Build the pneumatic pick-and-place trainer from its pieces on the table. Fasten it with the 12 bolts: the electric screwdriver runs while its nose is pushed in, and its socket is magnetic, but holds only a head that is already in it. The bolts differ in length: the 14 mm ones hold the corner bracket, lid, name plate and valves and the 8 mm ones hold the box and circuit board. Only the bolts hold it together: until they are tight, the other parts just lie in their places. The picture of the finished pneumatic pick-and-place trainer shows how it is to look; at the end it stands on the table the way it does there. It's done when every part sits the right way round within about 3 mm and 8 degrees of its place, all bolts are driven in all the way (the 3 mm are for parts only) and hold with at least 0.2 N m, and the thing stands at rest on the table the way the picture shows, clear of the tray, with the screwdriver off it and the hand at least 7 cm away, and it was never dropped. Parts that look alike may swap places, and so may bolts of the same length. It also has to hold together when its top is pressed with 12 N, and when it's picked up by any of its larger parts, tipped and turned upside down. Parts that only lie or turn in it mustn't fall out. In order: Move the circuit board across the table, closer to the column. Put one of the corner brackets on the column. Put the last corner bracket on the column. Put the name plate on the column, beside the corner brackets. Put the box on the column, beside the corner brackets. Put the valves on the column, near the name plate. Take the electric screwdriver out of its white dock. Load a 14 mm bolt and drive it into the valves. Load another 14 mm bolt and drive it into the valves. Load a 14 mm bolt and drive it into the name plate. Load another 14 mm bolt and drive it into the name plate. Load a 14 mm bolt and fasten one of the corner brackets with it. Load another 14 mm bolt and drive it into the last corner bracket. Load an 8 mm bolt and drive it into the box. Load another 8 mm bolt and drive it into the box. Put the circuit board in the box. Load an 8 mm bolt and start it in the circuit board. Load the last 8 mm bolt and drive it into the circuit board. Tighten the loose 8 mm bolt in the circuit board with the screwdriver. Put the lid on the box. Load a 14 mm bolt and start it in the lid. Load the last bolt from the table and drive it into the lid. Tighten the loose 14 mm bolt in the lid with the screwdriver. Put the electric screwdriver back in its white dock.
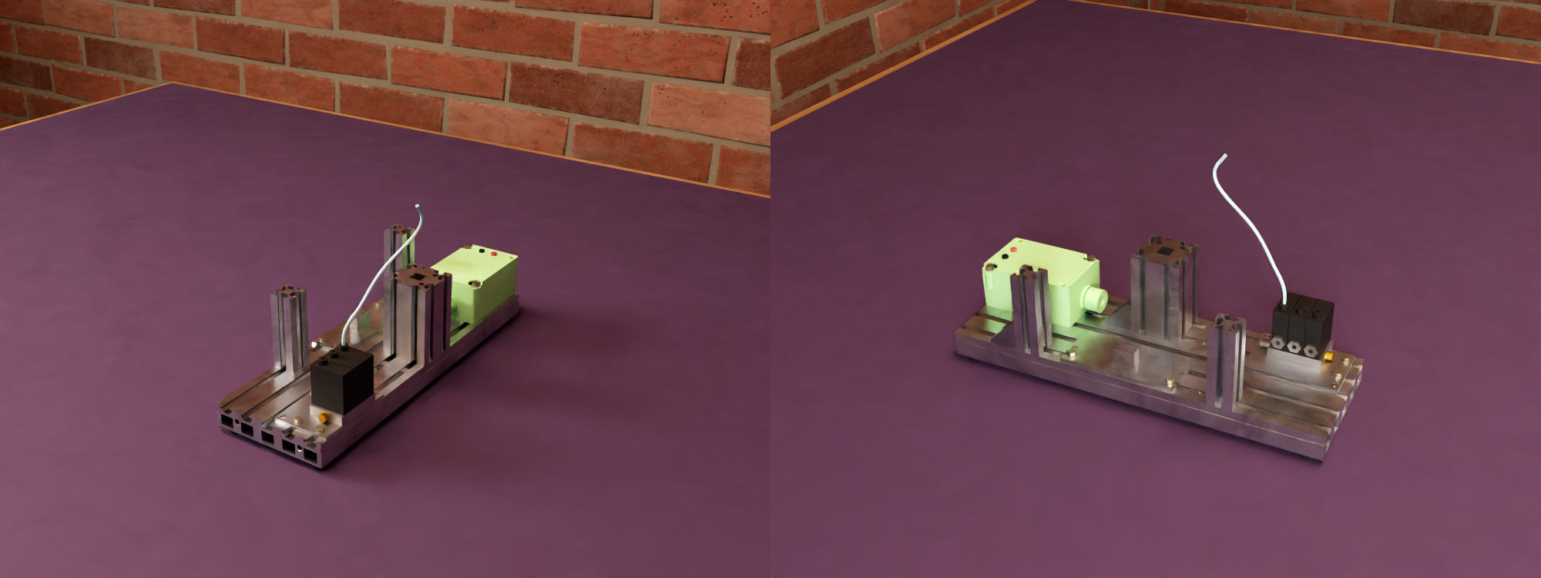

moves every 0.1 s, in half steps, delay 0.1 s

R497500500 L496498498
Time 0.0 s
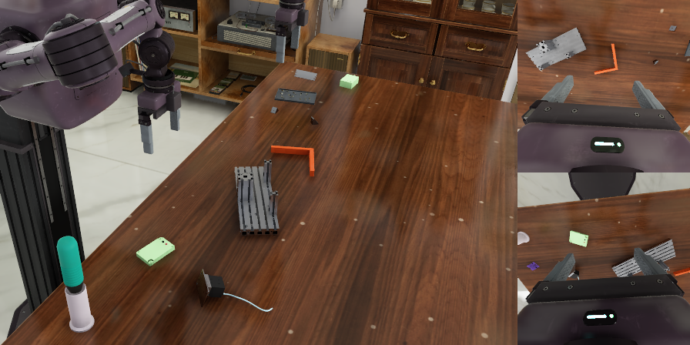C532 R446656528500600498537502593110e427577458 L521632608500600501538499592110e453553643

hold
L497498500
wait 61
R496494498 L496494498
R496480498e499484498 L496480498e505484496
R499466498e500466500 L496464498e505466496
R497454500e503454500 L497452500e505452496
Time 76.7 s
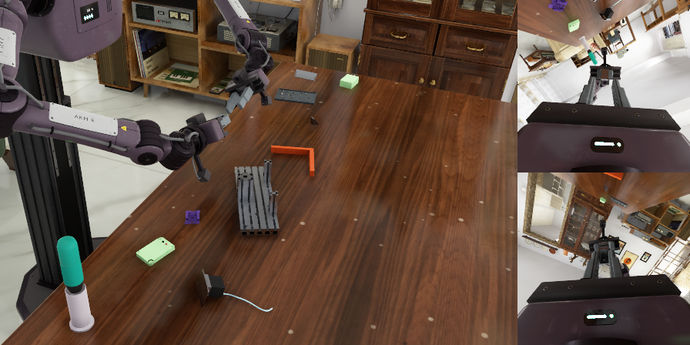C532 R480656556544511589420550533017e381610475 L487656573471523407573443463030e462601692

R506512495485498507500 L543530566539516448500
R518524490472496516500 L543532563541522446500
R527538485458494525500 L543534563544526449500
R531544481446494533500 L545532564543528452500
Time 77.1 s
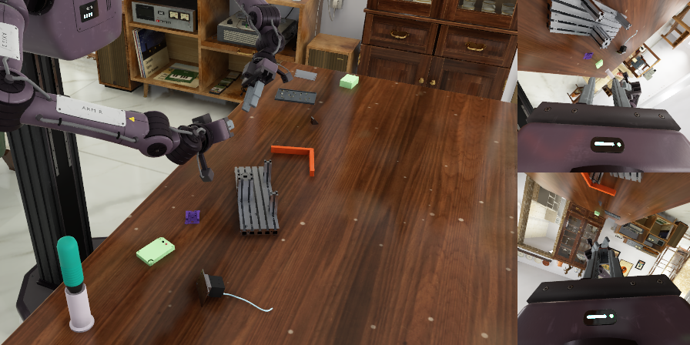C532 R483660555540528587415547524017e385606474 L497663588476559423541434437030e464588693

R533548477441494535500 L543530566543530455500
R532548473438494535500 L543530569546534458500
R532546470438494535500 L543528569548538461500e532458451
R531548468439496534500e618446583 L543524566548540467500
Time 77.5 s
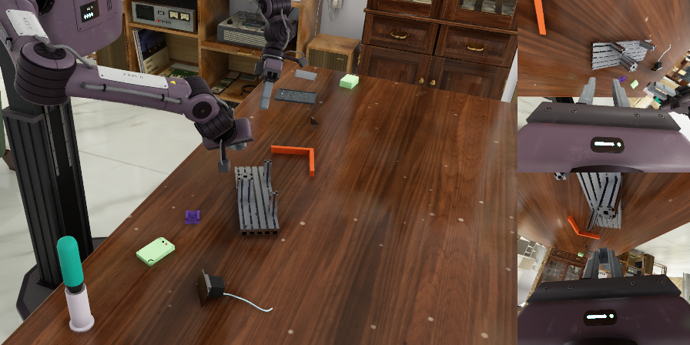C532 R491671549523571566404528502017e404596479 L507670603485587452503452412030e468580688

R528550468439496531500 L544520567548540470500e532466439
R525550474448496526500 L539518558544536475500
R517558483462498520500 L530518551540530482500
R511560491477500510500 L521508534528522487500
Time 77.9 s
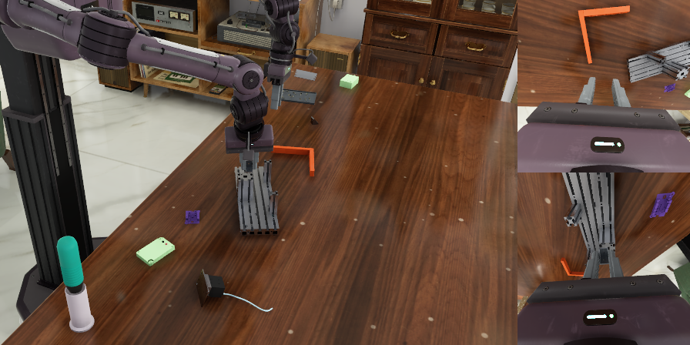C532 R497683542502595532400505492017e427586500 L516675617496599487471486405030e474573678

R502564499 L511504519519514492500
R493568504 L502500509510508497500
R491566505
R494552505
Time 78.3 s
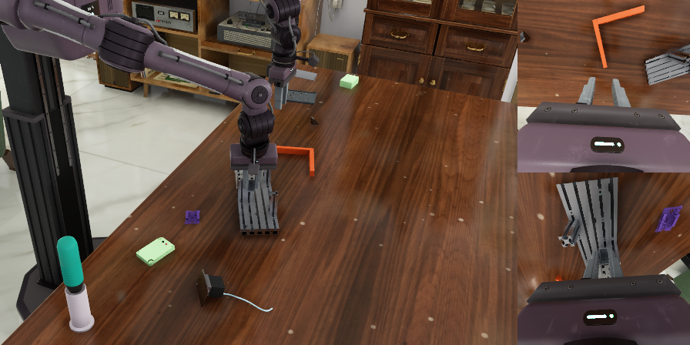C532 R498697542499597526400502492017e432593512 L519676621500600499461499408030e476571672

R497532505
R497514505
hold
hold
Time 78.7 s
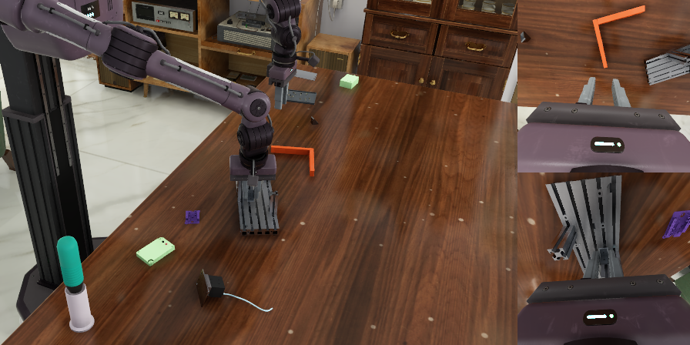C532 R499704542500597525400502492017e433599516 L519677622500600499461499408030e476571672

hold
hold
hold
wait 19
R493506501501498502500
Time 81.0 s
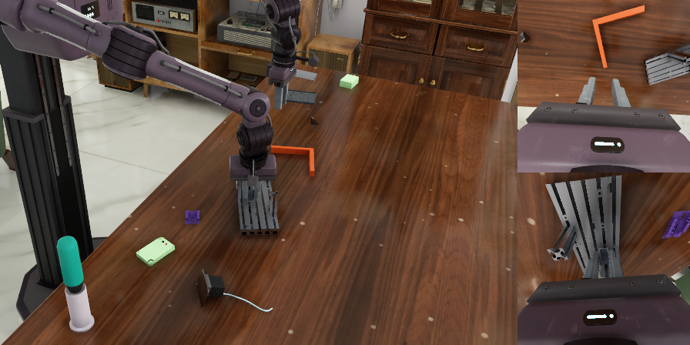C532 R498704543500597525400502492017e433599516 L519676621500600499461499408030e476571672

R490512501
R491510502
R493508501
R493506504
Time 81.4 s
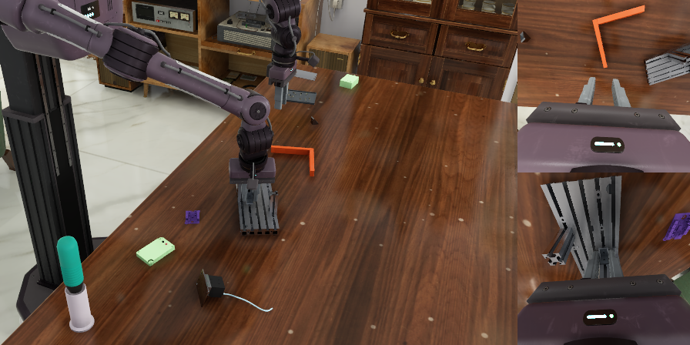C532 R498706542499597526400501492017e433600518 L519676621500600499461499408030e476571672

R493504504
R494502502
R495502504
R495504504
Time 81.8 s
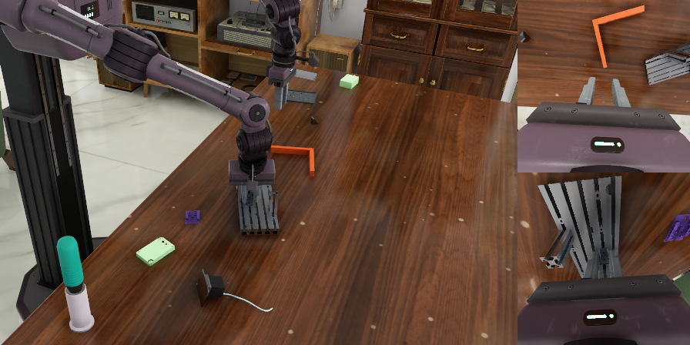C532 R498707542499597526400501492017e433601519 L519676621500600499461499408030e476571672

hold
hold
hold
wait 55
R494502502
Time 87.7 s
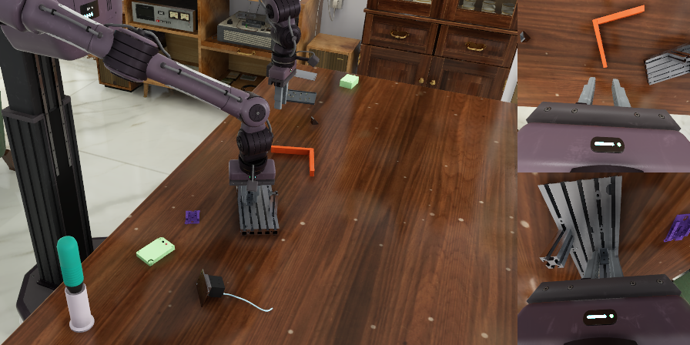C532 R498707542499597526400501492017e433601519 L519676621500600499461499408030e476571672

R494500502
hold
R494500502500500500515
R494500502500500500507
